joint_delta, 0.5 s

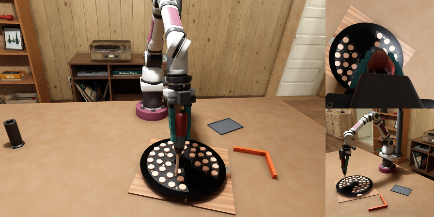R joints -2 28 95 -10 50 -21, 480 23 184, 26 4 -97, 14 -99 0, 32. Camera 951 -117 520, -88 16 -46, 16 99 4

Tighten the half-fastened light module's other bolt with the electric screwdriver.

R499506506502487505488
